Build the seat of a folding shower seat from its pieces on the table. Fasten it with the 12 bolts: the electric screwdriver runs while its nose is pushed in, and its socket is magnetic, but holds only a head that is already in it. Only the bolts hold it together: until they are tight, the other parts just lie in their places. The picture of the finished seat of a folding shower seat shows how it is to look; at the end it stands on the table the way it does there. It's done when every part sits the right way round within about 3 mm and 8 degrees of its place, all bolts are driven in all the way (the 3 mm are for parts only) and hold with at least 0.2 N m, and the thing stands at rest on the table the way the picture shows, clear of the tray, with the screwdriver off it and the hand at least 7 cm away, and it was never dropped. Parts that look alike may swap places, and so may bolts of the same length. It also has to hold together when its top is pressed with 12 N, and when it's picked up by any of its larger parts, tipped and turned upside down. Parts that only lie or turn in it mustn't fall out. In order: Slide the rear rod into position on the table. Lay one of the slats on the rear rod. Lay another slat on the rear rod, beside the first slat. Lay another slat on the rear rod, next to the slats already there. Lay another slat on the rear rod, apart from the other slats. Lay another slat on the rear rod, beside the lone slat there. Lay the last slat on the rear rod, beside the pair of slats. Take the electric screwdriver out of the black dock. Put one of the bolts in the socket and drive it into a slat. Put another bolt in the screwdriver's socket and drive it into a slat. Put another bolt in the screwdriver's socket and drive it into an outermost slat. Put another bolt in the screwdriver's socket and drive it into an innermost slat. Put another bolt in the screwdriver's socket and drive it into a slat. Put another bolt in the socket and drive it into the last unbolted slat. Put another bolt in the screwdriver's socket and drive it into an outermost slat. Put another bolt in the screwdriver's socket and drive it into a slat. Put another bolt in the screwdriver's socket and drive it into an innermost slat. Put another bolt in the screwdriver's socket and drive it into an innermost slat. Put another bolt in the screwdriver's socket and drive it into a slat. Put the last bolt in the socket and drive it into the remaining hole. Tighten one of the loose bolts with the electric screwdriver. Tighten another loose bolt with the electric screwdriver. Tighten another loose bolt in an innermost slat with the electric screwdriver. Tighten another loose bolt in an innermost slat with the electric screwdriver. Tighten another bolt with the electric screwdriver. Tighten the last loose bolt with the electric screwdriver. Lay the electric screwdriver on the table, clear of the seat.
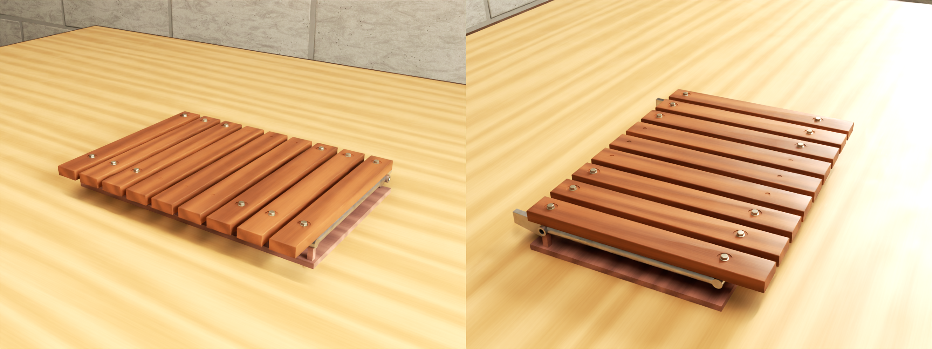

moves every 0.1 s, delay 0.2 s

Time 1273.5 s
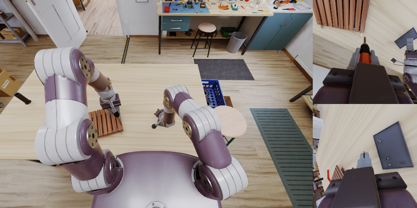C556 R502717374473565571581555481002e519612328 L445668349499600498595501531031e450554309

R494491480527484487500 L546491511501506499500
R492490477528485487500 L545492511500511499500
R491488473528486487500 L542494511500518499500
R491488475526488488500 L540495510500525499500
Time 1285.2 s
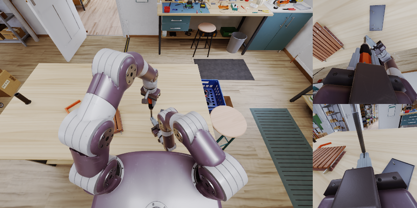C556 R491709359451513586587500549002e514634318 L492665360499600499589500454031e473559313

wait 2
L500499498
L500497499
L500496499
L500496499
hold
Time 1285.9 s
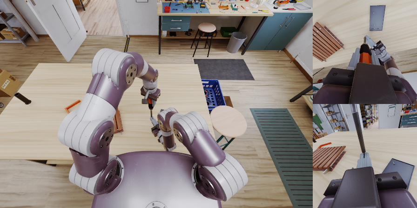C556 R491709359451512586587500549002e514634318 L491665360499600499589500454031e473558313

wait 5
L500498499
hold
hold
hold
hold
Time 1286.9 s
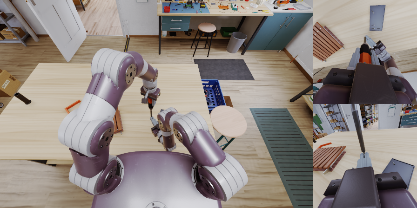C556 R491709359451512587587500549002e514634318 L491664360499600499589500454031e473558313

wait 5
L499500499
L499501498
L500500497
L501499497
L502499497
L503499499
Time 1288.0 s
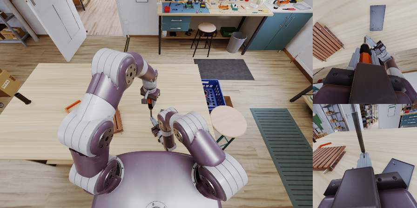C556 R491709359451512586587500549002e514634318 L491665359499600499589500454031e473558313

hold
L501499501
L500499501
L499499500
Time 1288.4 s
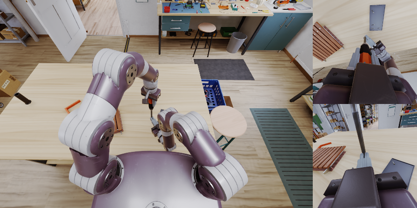C556 R491709359451512586587500549002e513634318 L492665359499600499589500454031e473559313

L498499500
L498498499500503500500
L499498498500510500500
L500499497500522500500
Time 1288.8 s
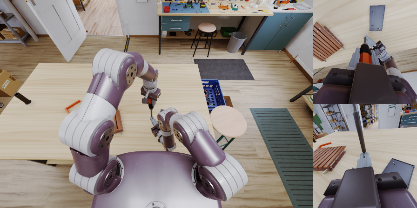C556 R491709359451512586587500549002e513634318 L492665360499600499589500454031e473559313

L501499498500536500500
L501498498500544500500
L501498498500546500500
L501499498500547500500
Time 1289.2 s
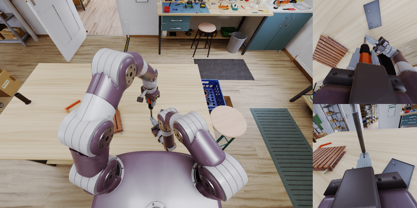C556 R491709359451512586587500549002e514634318 L491665360500600499561499421031e473559313

L501499499500547500500
L500499499500524500500
L500499499500483500500
L500499499500456500500
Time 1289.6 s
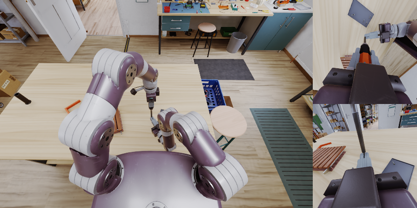C556 R491709359451512587587500549002e513634318 L492665360500600498499498400031e473559313

L500499498500448500500
L500499498500447500500
L500500499500448500500
L500499499499460500500
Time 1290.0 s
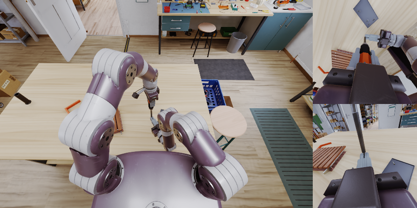C556 R491709359451512586587500549002e514634318 L492665359500600499559500419031e473559313

L500498499500482500500
L500498498500496500500
hold
hold
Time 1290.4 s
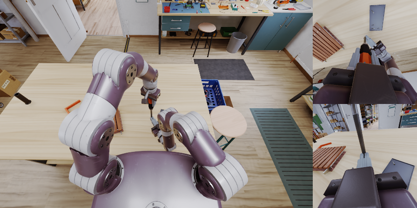C556 R491709359451512586587500549002e514634318 L491665360499600499589500454031e473559313

hold
hold
hold
L500498499
L501497499
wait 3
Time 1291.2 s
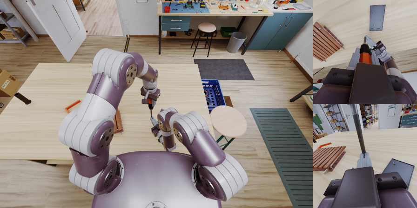C556 R491709359451512587587500549002e514634318 L492665360499600499589500454031e473559313

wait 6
R500500499500500500518
hold
hold
hold
hold
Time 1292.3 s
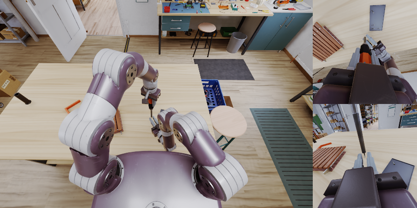C556 R491709359451512587587500549020e514634318 L492665360499600499589500454031e473559313

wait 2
R501499497
R503498493 L500498499
R506498492499500499500 L499497499
R510500493499501497492 L498495499
R513504499497502493500 L493495497500499500500
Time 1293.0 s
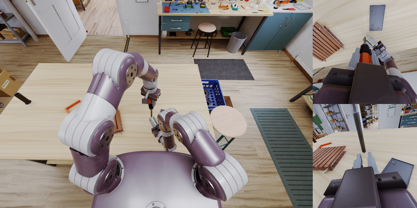C556 R492709357451513586587500549020e514634318 L492665360499600499589500454031e473559313

R514508509495503488500 L486496495500498500500
R515512521492503483500 L476497494500496500500
R517516532488502478500 L467499492500495500500
R518518536485500475500 L461501490500494500500
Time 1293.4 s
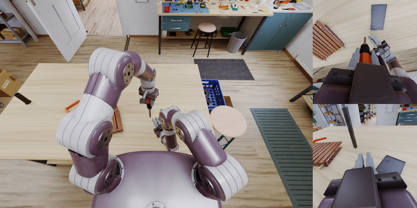C556 R497712360457525587588491547012e517629322 L487664359500600499590500456031e469556312

R518517535483499473500 L457502489500493501500
R517514530482496473500 L454504488500492501500
R515511524480493475500 L454505488500491501500
R513508520478490477500 L454505488499491501500
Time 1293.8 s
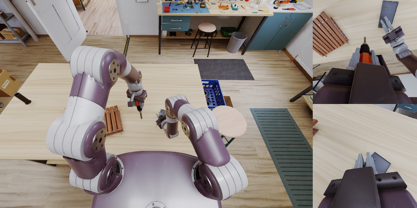C556 R504719374470553579581471550012e522619328 L472665355500600499593499464031e462554310

R513504516477488479500 L455504488499491501500
R512500511477487481500 L456504487500490501500
R511496508476485483500 L456505488500490501500
R510491506476484485500 L456505488500490501500
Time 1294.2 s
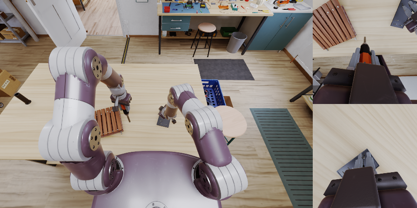C556 R511723384485585550557466575012e526607334 L449668350500600499598499479031e449554309

R510489504477484488500 L456505488500489501500
R506493502479486491500 L456505488499489501500
R504499500483489494500 L455506488499490501500
R503506499489492497500 L455506488500490501500
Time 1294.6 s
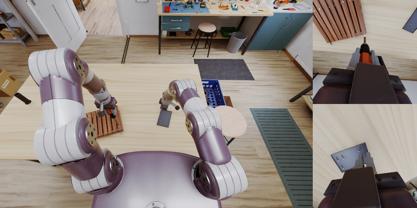C556 R515719387496599515531487594012e528609337 L429671345501600499600499495031e438555308

R502512499494496498500 L455505487500490501500
R502513498 L456504487500490501500
R501510498 L457504488500491501500
R501505499 L457504488500492501500
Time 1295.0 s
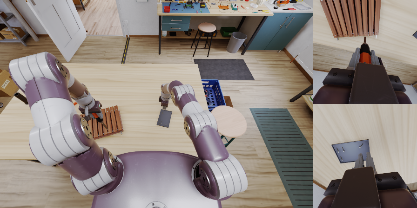C556 R516722388500600500521500598012e528618337 L412674341501600498600499509031e429558307

L456505488500492500500
R501500499 L457506489500493501500
L459508489500493501500
L466508490500494501500
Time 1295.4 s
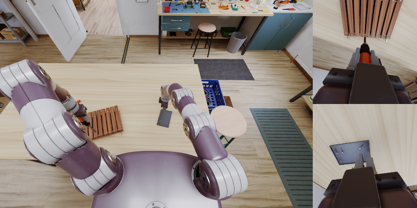C556 R516725388500600500521500598012e529621337 L390677335502600499597499523031e414564305

R501499499500499500500 L473507492500496501500
L482505495500498501500
L490504497
L496502498
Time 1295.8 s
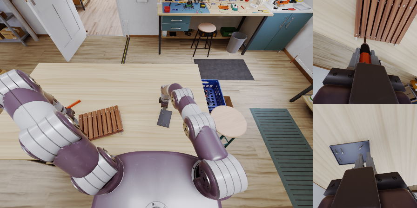C556 R516725388500600500520500598012e529622337 L376682332501600499595499530031e407569303

hold
hold
hold
hold
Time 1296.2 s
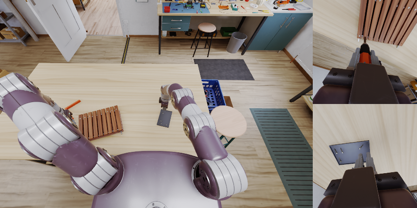C556 R516725388500600500520500598012e529622337 L374683332501600499595500530031e406570303

hold
hold
hold
hold
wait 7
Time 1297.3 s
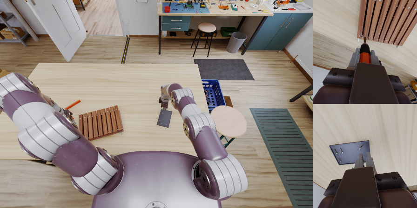C556 R516725388500600500520500598012e529622337 L374683332501600499595500530031e406571303

hold
hold
hold
hold
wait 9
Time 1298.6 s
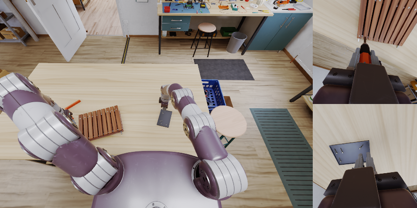C556 R516725388500600500520500598012e529622337 L374683332501600499595500530031e406571303

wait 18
L502498498
L502499498
L503500497
L503501497
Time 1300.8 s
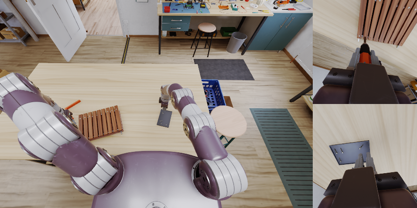C556 R516725388500600500520500598012e529622337 L374683331501600499595500530031e406571303

L502501497
L501500498
L501500499
L502500499
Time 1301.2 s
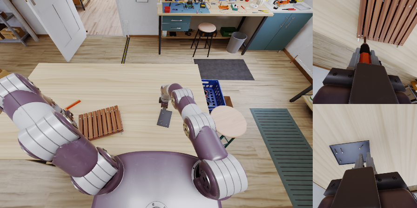C556 R516725388500600500520500598012e529622337 L375684331501600499595500530031e405571303

L502500499
L501498499
hold
hold
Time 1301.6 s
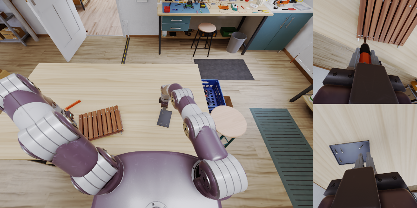C556 R516725388500600500520500598012e529622337 L375685331501600499595500530031e405571304

hold
hold
hold
hold
hold
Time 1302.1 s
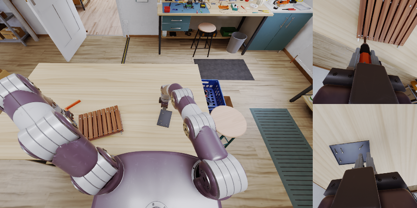C556 R516725388500600500520500598012e529622337 L375685331501600499595500530031e405571304

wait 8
L502497499
hold
hold
L501499499
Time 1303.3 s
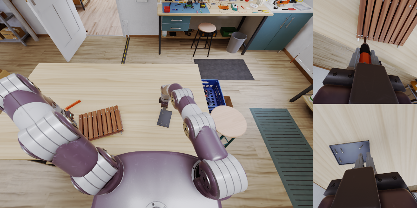C556 R516725388500600500520500598012e529622337 L375685331501600499595500530031e406571304

L501500499
L501500499
hold
L501499499
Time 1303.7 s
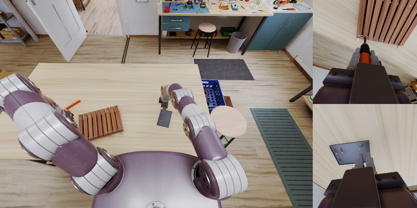C556 R516725388500600500520500598012e529622337 L375685331501600499595500530031e405572304

L500500498
L500501498
L500500498
L500500498
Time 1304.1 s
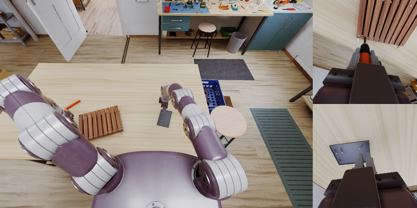C556 R516725388500600500520500598012e529622337 L375686331501600499595500530031e405572304

L500500499
L501500499
L502500499
L502501499
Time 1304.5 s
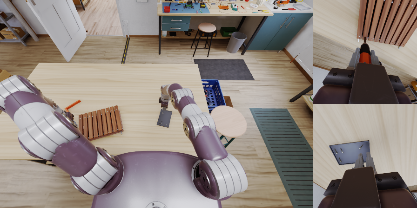C556 R516725388500600500520500598012e529622337 L374687331501600499595500530031e404573304

L501498499
hold
hold
hold
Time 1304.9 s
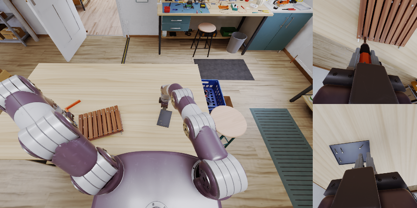C556 R516725388500600500520500598012e529622337 L374688331501600499595500530031e404573304

hold
hold
hold
hold
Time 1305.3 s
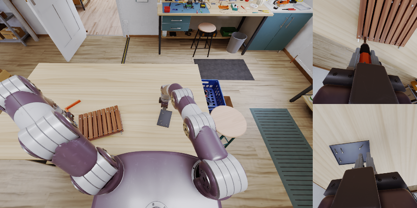C556 R516725388500600500520500598012e529622337 L374688331501600499595499530031e404573304

hold
hold
L500498499
L500498498
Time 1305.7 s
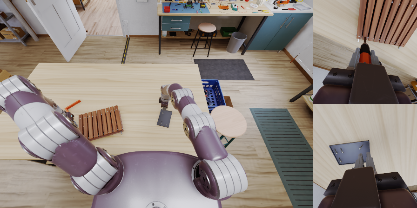C556 R516725388500600500520500598012e529622337 L374688331501600499595499530031e404573304

L500498497
L501498497
L502498497
L503498498
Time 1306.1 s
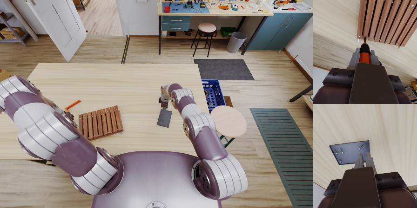C556 R516725388500600500520500598012e529622337 L374688330501600499595499530031e404573304

hold
L502498500
L501498501
hold
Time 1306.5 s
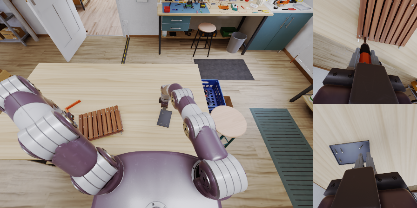C556 R516725388500600500520500598012e529622337 L374688330501600499595500530031e404573304

L500497500
L500498499
L499498499
L500498498
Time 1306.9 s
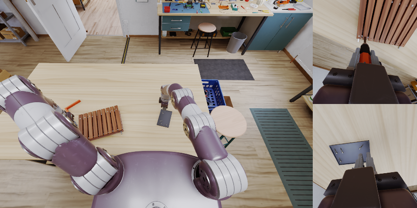C556 R516725388500600500520500598012e529622337 L374688331501600498595499530031e404574304

hold
L501498498
hold
L502499499
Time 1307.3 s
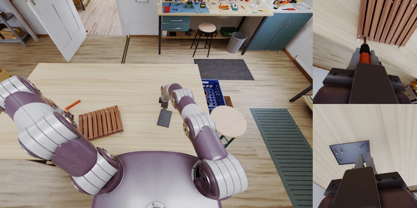C556 R516725388500600500520500598012e529622337 L374688330501600499595499530031e404574304

L502500499
L502501499
L501502498
hold
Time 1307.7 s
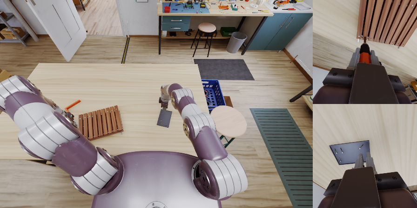C556 R516725388500600500520500598012e529622337 L374688331501600499595499530031e404574304

hold
hold
L501501499
hold
hold
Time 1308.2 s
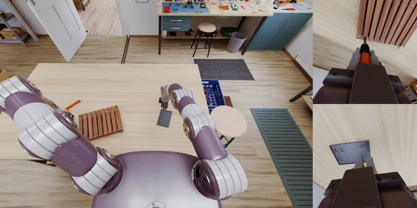C556 R516725388500600500520500598012e529622337 L374688331501600499595499530031e404574304

hold
L501502498
hold
hold
hold
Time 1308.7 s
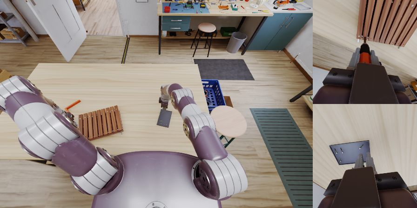C556 R516725388500600500520500598012e528622337 L374688331501600499595499530031e404574304

hold
hold
L501501499
hold
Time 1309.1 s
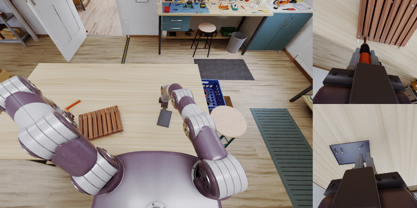C556 R516725388500600500520500598012e528622337 L374688331501600499595499530031e404574304

L500502499
hold
hold
L501501498
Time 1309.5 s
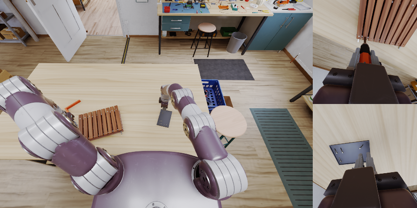C556 R516725388500600500520500598012e528622337 L374688331501600499595499530031e403574305

hold
hold
L501501499
hold
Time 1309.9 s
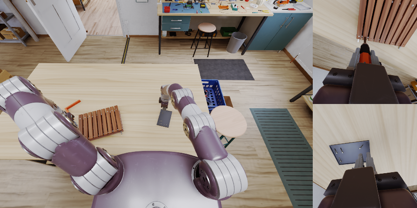C556 R516725388500600500520500598012e528622337 L374689331501600499595499530031e403574304

hold
hold
hold
hold
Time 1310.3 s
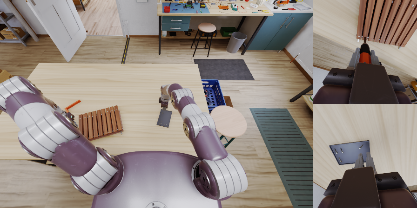C556 R516725388500600500520500598012e528622337 L374689331501600499595499530031e404574305

hold
hold
L501502498
hold
hold
